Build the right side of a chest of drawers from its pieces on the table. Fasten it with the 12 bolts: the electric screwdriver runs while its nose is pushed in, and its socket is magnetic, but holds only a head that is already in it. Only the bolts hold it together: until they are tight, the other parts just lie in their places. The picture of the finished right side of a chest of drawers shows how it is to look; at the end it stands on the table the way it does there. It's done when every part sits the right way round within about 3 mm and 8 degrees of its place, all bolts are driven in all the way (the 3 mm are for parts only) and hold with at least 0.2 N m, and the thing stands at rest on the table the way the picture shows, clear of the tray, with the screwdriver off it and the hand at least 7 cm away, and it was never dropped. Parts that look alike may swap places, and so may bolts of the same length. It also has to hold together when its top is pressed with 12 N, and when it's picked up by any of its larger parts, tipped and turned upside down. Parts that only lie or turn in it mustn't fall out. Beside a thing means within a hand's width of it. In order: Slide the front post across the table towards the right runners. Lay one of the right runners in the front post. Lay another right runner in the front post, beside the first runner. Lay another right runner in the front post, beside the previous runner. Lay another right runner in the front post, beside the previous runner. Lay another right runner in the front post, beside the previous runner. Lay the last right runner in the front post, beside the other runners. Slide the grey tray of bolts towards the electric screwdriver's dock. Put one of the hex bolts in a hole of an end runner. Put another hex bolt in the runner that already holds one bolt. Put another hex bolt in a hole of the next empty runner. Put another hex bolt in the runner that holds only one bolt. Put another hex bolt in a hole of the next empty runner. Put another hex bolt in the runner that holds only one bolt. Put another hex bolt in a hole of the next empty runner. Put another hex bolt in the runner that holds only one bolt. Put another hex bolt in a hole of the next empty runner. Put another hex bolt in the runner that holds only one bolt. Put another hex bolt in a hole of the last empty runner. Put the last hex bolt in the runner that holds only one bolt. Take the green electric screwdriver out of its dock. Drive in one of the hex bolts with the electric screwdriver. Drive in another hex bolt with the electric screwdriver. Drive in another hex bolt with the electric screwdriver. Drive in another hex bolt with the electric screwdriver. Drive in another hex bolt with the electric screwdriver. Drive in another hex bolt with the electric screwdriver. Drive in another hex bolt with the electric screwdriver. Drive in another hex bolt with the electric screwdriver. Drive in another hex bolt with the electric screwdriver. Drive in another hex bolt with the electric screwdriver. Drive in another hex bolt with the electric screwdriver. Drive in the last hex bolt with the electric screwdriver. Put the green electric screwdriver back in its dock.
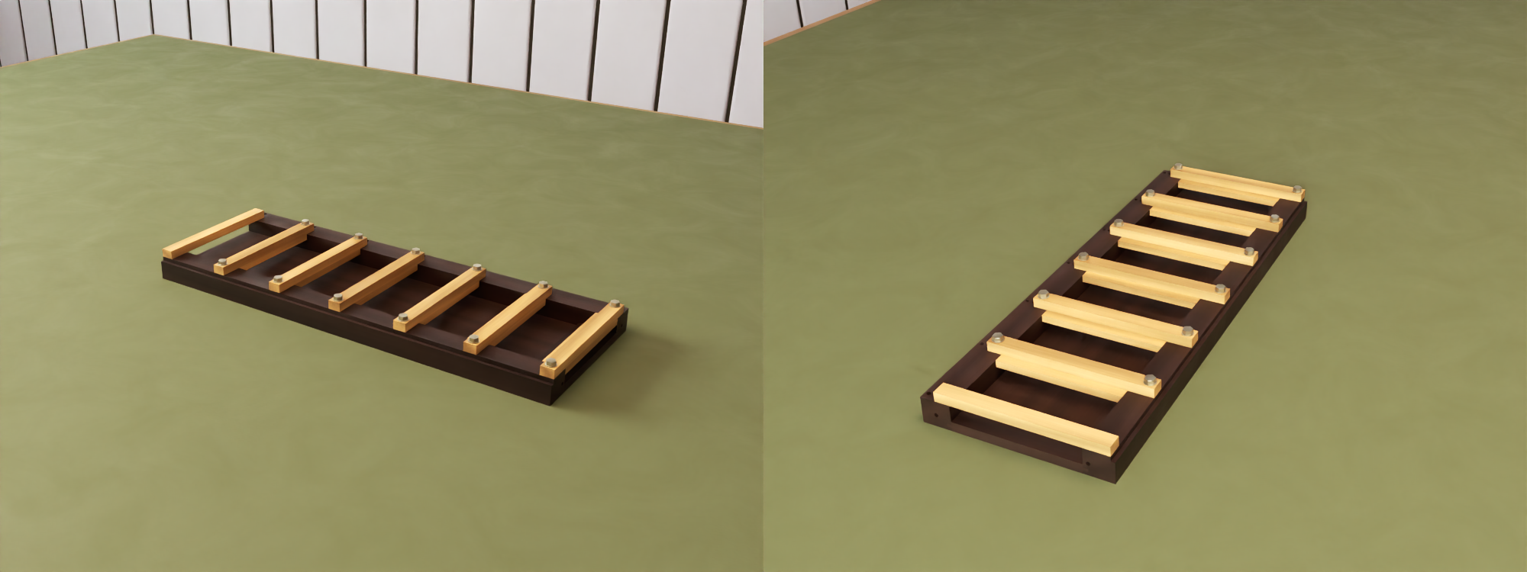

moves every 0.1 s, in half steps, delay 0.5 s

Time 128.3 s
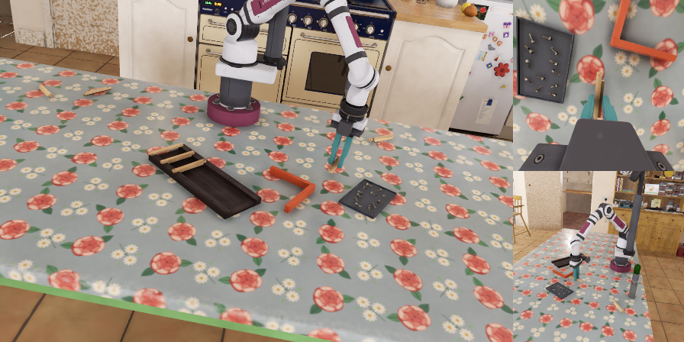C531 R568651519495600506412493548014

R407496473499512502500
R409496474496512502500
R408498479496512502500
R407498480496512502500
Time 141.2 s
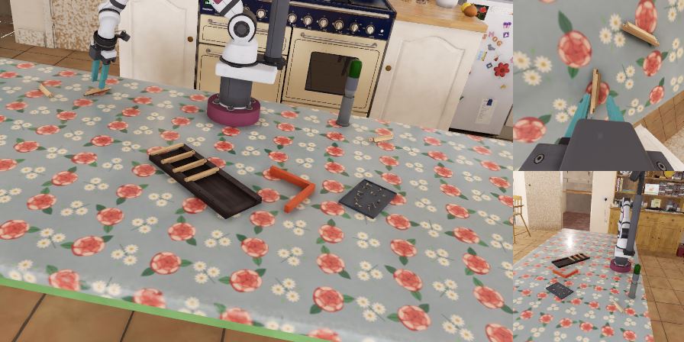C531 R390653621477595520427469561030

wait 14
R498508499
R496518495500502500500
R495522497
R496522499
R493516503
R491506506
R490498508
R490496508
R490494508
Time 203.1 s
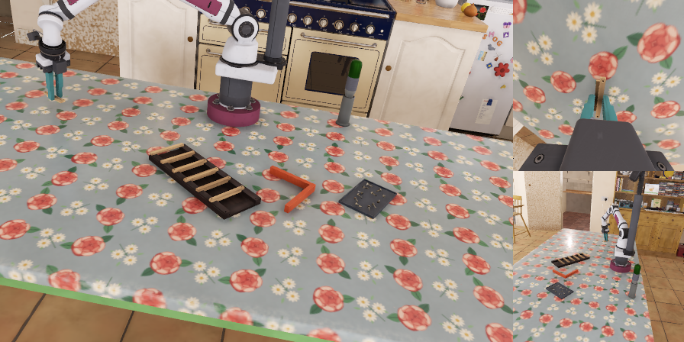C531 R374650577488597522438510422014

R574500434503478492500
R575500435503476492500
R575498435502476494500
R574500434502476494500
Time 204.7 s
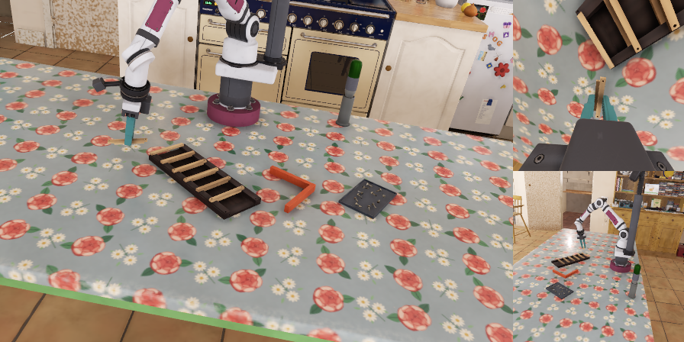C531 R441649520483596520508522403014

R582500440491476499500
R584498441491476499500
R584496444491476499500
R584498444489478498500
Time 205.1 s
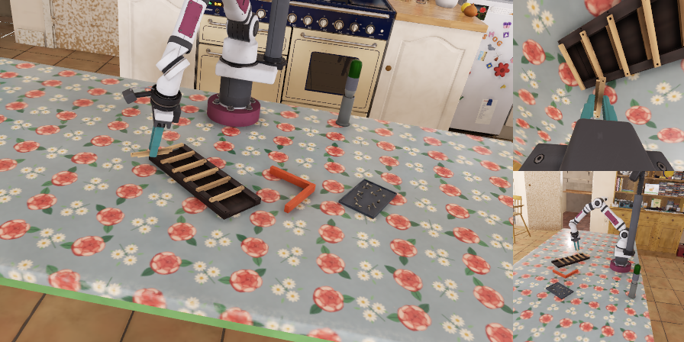C531 R458648507479597513527519405014

R586500445489478498500
R585500446489478498500
R585502446487480498500
R584502448487482498500
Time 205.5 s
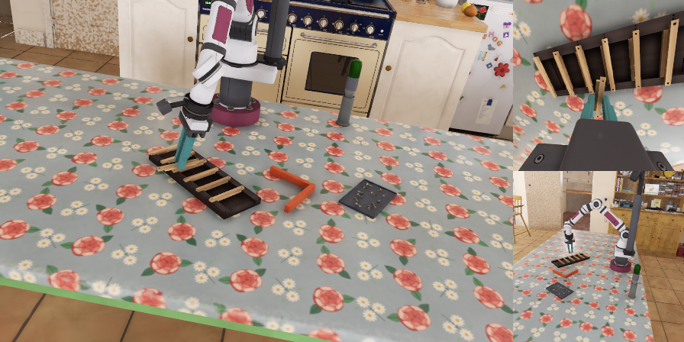C531 R476648495477597504544514411014

R580502450488482497500
R569508455488484497500
R549518468491490496500
R527524482
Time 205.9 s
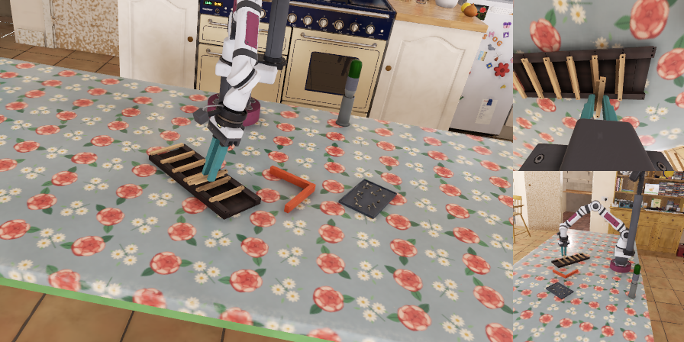C531 R495648483477597493557507418014

R513522492497498498500
R504516498
hold
R500502500
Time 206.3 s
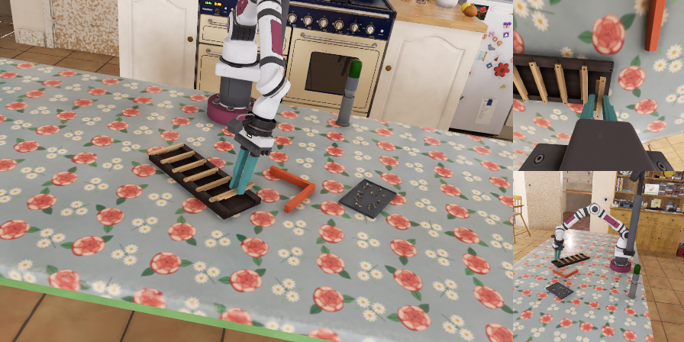C531 R509650474480596483566501424014

hold
hold
hold
hold
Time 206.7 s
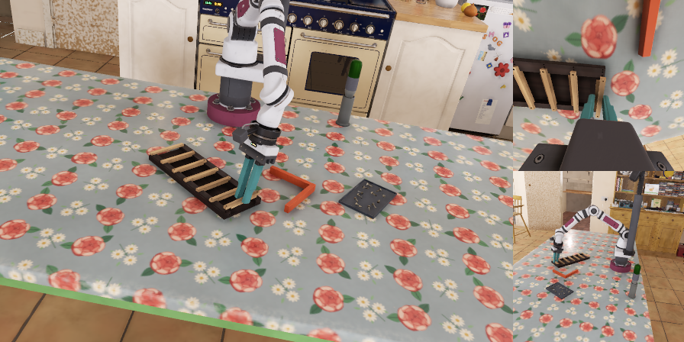C531 R511653473481596482566499425014

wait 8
R502504501
R501508503502498501500
R499508502
R500508500
R498506499
R497502498
R498500496
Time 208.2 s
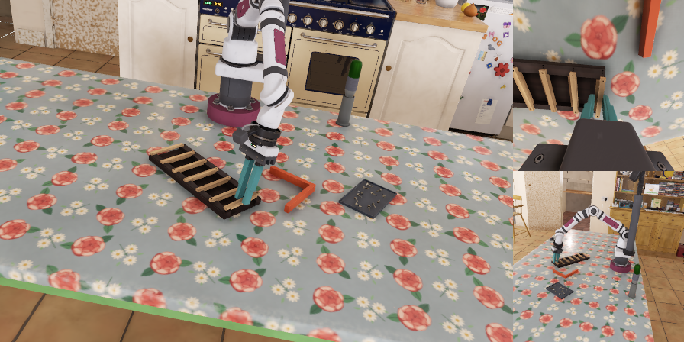C531 R511654474480596482567500425014

R499502497496500502500
R498504499495500504500
R498504499497500505500
R500504500498500503500
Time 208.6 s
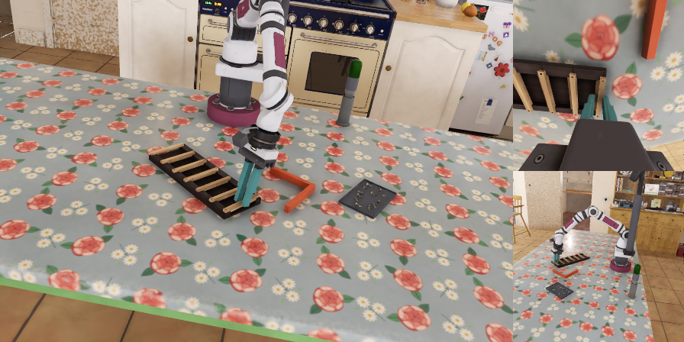C531 R510655474480596482567500426014

R500504500
R500504500499500502500
hold
hold
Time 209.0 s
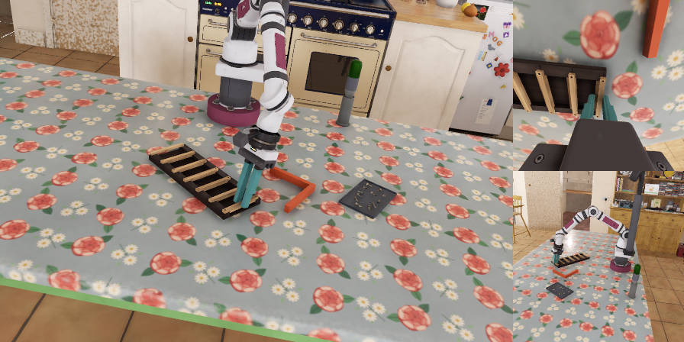C531 R510656473478595480567500426014

hold
hold
hold
hold
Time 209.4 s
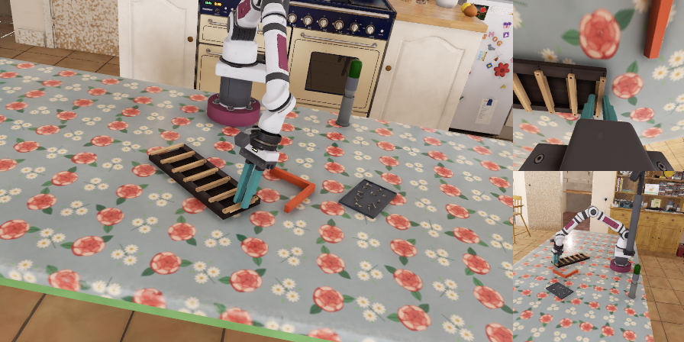C531 R510656473477595479567500426014

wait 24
R499504502500500500514
R499504502500500500510
hold
hold
hold
R501492498
R501482498
R508472503499506497500
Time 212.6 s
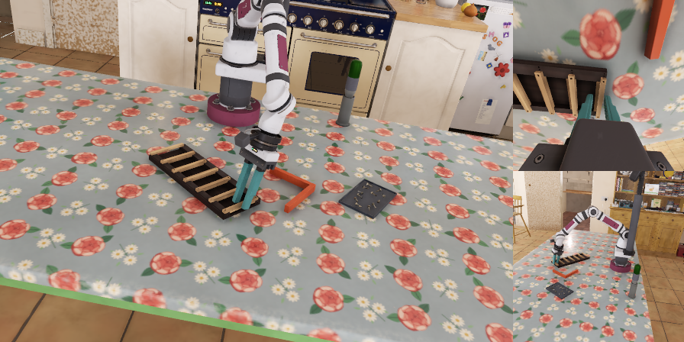C531 R510657473477595479567500426024

R518464505499516494507
R535474509497534491500
R553488514493552488513
R563496518493562486500
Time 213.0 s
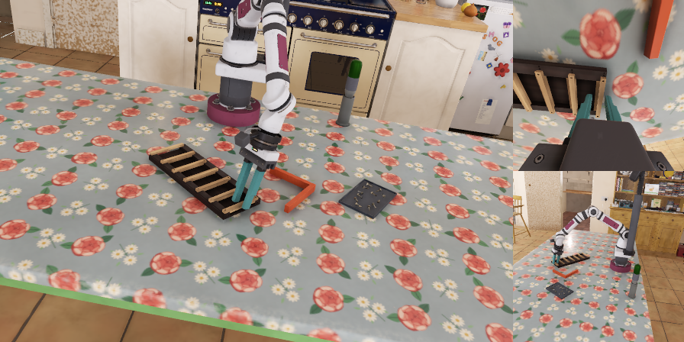C531 R510655473477595479567500426024

R567500519491566484506
R567504519493568486500
R570504518493570486505
R570504518493570486500
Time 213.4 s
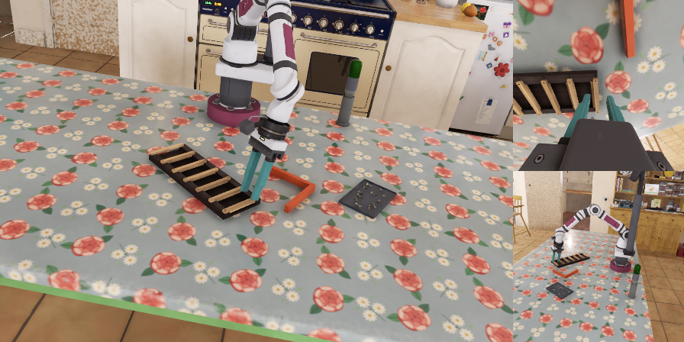C531 R518649475478596481546493411037

R569504520493568486506
R569504523495568487500
R569502523495568487506
R567502522495568487500
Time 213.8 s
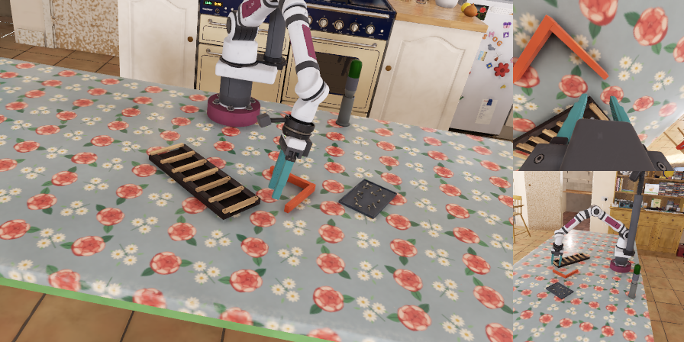C531 R533650479480597486494485401048

R569504520496570488503
R567504519495570489500
R565502518495568489500
R566502521496568488500
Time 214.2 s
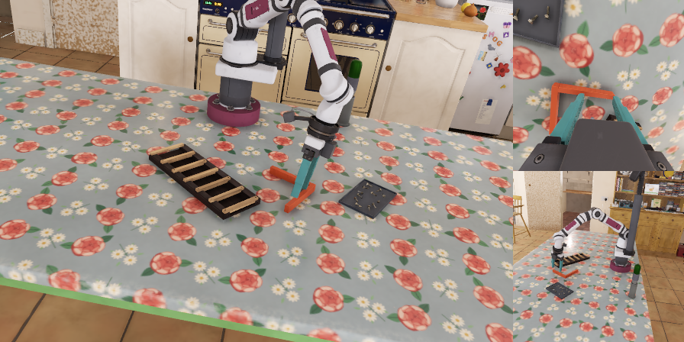C531 R548650484483598490444483419060

R566502523498570489500
R566502521498570489500
R565502518498570489500
R567504519500568490500
